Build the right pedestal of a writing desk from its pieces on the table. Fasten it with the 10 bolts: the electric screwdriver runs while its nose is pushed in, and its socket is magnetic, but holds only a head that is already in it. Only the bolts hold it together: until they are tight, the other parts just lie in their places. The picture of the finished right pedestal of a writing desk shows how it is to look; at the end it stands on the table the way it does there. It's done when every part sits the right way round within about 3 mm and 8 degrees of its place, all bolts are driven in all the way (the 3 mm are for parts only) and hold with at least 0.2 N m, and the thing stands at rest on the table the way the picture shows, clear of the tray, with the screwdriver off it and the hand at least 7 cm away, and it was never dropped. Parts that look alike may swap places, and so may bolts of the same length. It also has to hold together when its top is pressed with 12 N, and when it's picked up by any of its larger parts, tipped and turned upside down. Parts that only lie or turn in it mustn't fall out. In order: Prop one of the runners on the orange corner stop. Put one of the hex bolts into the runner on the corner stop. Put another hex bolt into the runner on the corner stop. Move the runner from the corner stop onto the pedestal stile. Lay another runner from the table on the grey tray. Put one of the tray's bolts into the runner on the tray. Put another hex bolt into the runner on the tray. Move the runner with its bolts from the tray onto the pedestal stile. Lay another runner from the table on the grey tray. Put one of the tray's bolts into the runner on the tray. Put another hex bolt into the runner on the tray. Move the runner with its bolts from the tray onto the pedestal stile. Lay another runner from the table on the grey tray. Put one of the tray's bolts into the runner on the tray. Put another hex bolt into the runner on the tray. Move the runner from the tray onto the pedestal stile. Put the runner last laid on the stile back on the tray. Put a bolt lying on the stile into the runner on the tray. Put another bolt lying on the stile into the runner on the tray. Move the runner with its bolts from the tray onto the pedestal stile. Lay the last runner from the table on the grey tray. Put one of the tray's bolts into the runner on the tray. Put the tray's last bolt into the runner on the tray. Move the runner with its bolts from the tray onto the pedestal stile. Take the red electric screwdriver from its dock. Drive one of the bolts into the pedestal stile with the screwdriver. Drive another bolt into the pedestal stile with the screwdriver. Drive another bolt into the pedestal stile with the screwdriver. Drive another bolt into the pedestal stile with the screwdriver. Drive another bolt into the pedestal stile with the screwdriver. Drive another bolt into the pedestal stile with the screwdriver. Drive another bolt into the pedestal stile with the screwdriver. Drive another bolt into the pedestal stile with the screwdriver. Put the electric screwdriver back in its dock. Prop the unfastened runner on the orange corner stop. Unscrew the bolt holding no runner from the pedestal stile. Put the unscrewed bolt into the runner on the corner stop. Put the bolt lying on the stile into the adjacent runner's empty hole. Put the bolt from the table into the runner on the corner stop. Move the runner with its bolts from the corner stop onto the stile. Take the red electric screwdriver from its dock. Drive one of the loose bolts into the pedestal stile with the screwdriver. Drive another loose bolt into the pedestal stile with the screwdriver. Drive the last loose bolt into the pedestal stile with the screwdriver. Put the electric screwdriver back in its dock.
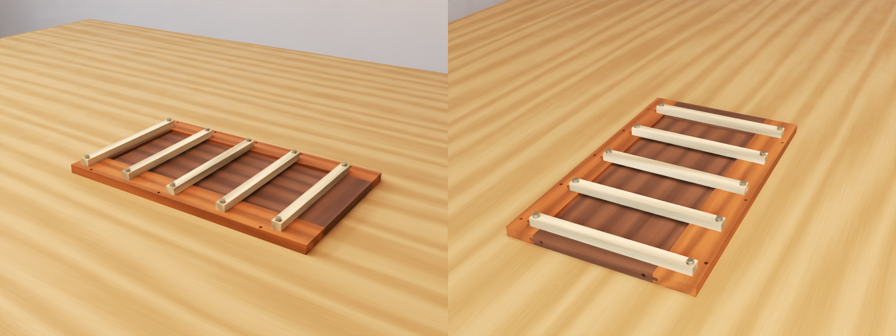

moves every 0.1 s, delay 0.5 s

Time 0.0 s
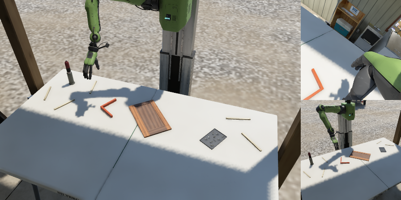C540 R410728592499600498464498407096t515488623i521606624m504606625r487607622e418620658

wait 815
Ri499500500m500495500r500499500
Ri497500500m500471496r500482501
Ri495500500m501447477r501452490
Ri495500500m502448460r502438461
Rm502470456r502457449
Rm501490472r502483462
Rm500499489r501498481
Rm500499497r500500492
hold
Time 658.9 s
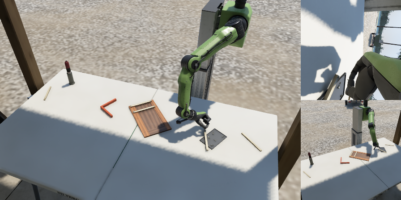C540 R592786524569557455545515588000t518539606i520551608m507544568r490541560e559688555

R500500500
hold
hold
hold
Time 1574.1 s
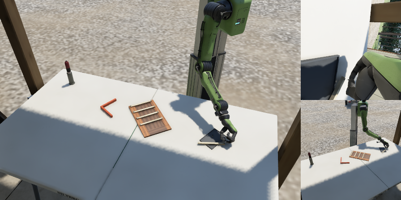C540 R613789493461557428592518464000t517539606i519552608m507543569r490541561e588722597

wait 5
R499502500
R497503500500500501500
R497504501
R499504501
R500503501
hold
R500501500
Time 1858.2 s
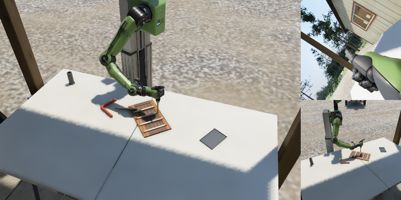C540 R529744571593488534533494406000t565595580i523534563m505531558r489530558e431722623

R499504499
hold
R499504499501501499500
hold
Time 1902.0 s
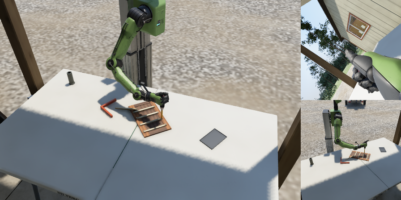C540 R536745554597488520519493402000t565595580i523534563m505531558r489529557e441728619

R497501505497499498500
R497501507496498498500
R498501508496498498500
R498501508495498498500
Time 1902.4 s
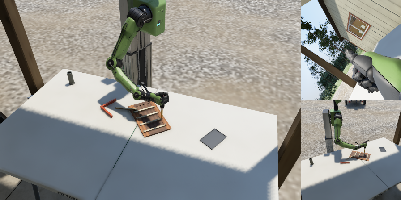C540 R536745554597488520519493402000t565595580i523534563m505531558r489529557e441728619

R498501509495498499500
R498501509495498499500
R498502508495499499500
R498502508495499499500
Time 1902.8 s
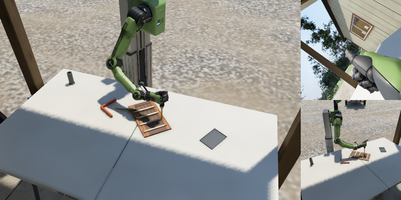C540 R535744557597487522521487403000t565595580i523534563m505531558r489529557e441727620

R498502509494499499500
R498502509494499499500
R498502509495499499500
R498503509495500499500
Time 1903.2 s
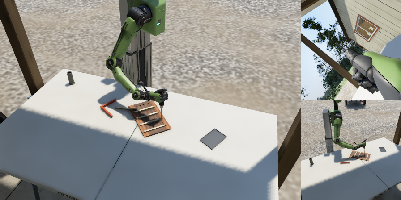C540 R535744561596488525522479405000t565595580i523534563m505531558r489529557e441728621

R498503509494500499500
R499502508494500499500
R499502507495500499500
R499502507495500499500
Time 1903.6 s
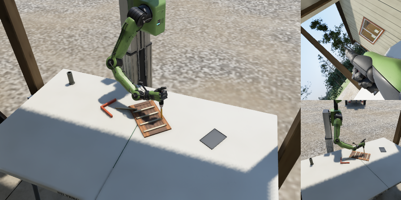C540 R534745565596488526522471407000t565595580i523534563m505531558r489529557e441729623

R499502508495501499500
R500502508495501499500
R499502507495501499500
R499502507495501499500
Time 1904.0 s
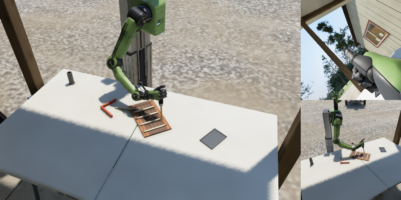C540 R533746569596489527521463409000t565595580i523534563m505530558r489529557e441730625

R500501506496500500500
R500497503
R500494500500498501500
R500491498501498502500
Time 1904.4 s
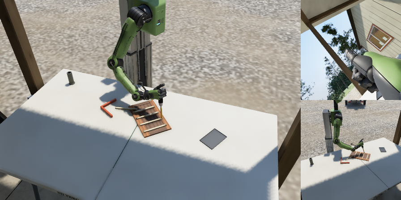C540 R533747572596489526518456412000t565595580i523534563m505530558r489529557e442731628

R500493498502498502500
R500496499501498501500
hold
hold
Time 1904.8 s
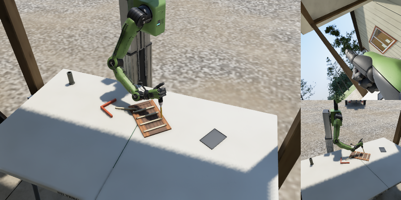C540 R533746573596489527519453413000t565595580i523534563m505530558r489529556e442731628

hold
hold
hold
hold
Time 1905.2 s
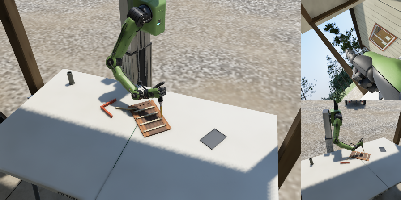C540 R533744573595490528521455413000t565595580i523534563m505530558r489529556e440730626

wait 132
R499496502498499501500
R498491505497497501500
R500485499499496501500
R505481486503496502500
R510481473507498503500
R514486463511502504500
R514491459514505503500
R512494458515507502500
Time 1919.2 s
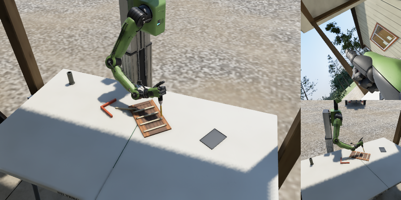C540 R532742574595491531523454414000t565595580i523534563m505530558r489529556e439729626

R510497459514508502500
R509499462513509501500
R508504469511509501500
R506508477509508501500
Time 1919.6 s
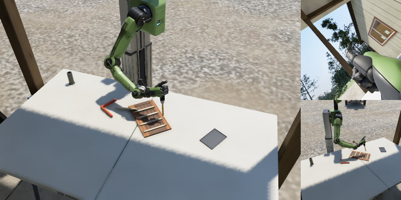C540 R537735561595490531526467409000t565595580i523534563m505530558r489529556e440725616

R504511485505506501500
R502512493502504501500
R501510498
R501505500500501501500
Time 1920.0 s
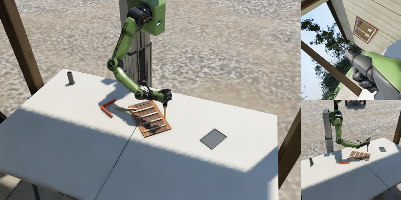C540 R540734543597486518516486402000t565595580i523534563m505530558r489529556e446726611

hold
hold
hold
hold
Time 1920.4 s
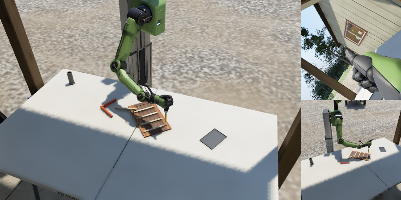C540 R542739537599486509508494401000t565595580i523534563m505530558r489529556e450728612

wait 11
R500501500500500500500
R500503500
R501503500
R501502501
R500501501500500500500
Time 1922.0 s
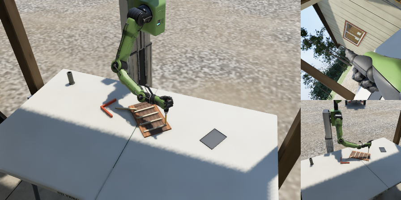C540 R542739537599486509508494401000t565595580i523534563m505530558r489529556e451729612

R499501500
hold
R500501500
hold
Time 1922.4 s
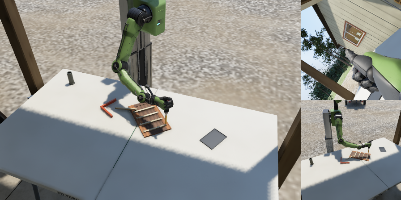C540 R542741537599485508507494400000t565595580i523534563m505530558r489529556e452729612

hold
hold
R500501500
hold
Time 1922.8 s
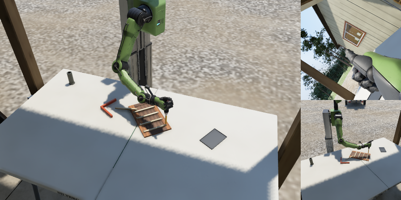C540 R542741537599485508507494400000t565595580i523534563m505530558r489529556e452730612

hold
R500501500500500500500
hold
hold
R500501499500500500500
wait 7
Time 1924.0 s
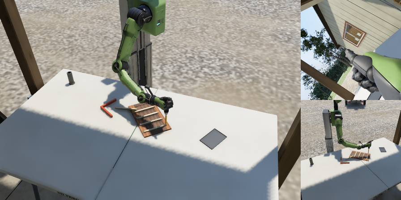C540 R542741537599486508507493400000t565595580i523534563m505530558r489529556e452730613

R500502500
R501504499500501501500
R502505499
R501505499
R500506499500501500500
R500506499
R499506499
R499507499
R500507499
R500507499
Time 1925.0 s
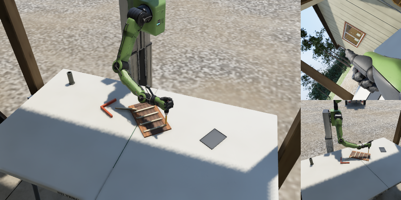C540 R542742537599487506505493400000t565595580i523534563m505531558r489529556e453730613

R499507499
hold
R499507498
hold
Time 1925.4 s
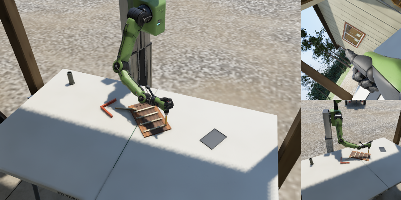C540 R542743537599487506505492400000t565595580i523534563m505531558r489529556e453730613

hold
hold
R500507498
hold
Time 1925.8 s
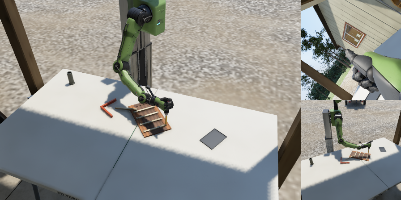C540 R542743537599487506505492400000t565595580i523534563m505531558r489529556e453730613

hold
hold
hold
R500507498501500499500
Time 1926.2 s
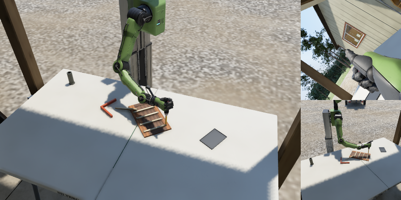C540 R542743537599487506505492400000t565595580i523534563m505531558r489529556e453731613

hold
hold
R499507498502500499500
hold
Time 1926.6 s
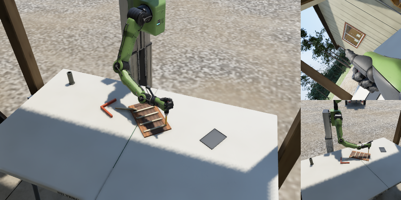C540 R543744537599487505504492400000t565595580i523534563m505531558r489529556e453731613

hold
hold
R500507498
hold
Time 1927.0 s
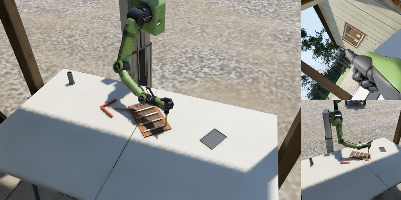C540 R543744537599488505504492400000t565595580i523534563m505531558r489529556e454731613

hold
hold
hold
hold
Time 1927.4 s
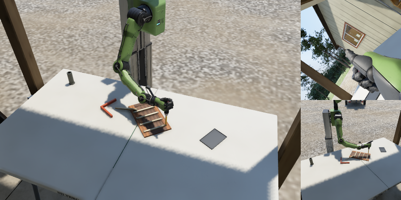C540 R543744537599488505504492400000t565595580i523534563m505531558r489529556e454731613

hold
hold
R500507498
hold
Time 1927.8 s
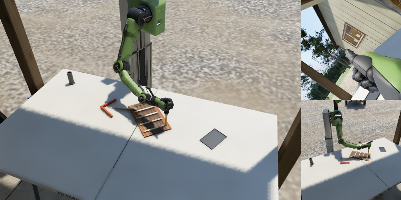C540 R543744537599488505504492400000t565595580i523534563m505531558r489529556e454731613

hold
R500507499501500499500
hold
R499507498
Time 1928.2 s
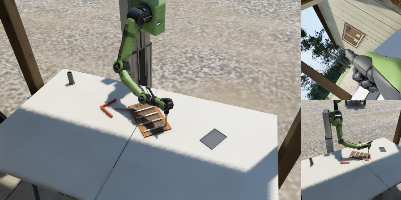C540 R543744537599487505504492400000t565595580i523534563m505531558r489529556e454731613

hold
hold
R500507498
hold
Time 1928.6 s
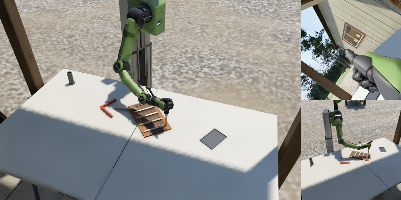C540 R543744537599488505504492400000t565595580i523534563m505531558r489529556e454731614

R500507498
hold
R500507498
hold
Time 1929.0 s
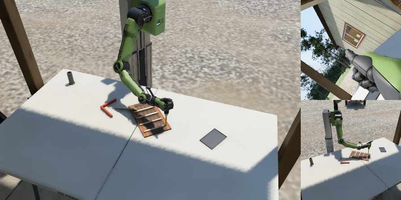C540 R543744537599488505504492400000t565595580i523534563m505531558r489529556e454731614

R500507498
hold
hold
hold
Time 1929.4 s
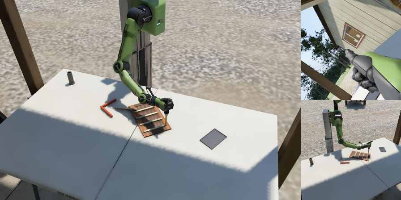C540 R543744537599488505504492400000t565595580i523534563m505531558r489529556e454731614

R499507498
hold
hold
R500508498502501499500
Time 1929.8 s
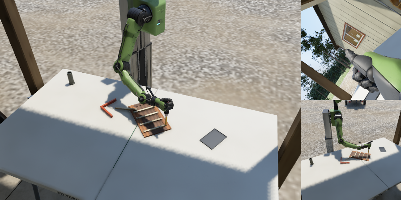C540 R543745537599488505504492400000t565595580i523534563m505531558r489529556e454731614

R501508497
hold
hold
hold
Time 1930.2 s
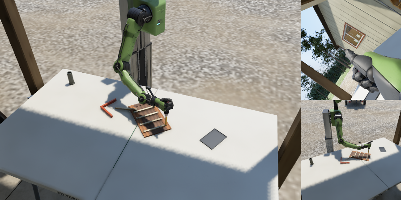C540 R542745537599487505504492400000t565595580i523534562m505530558r489529556e454731614

R500508498
hold
hold
hold
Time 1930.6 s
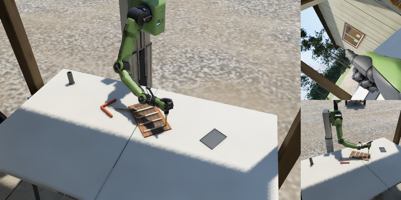C540 R543745537599488505504492400000t565595580i523534563m505530558r489529556e454731614

hold
hold
hold
hold
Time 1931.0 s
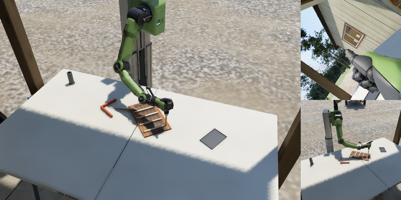C540 R543745537599488505504492400000t565595580i523534563m505530558r489529556e454731614

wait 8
R500507499501500498500
R499505501500499498500
R499502503499499498500
R499501506497498498500
R499502508496498498500
R499502508496498498500
R498502508496498498500
R498502508496498498500
R499502508496498499500
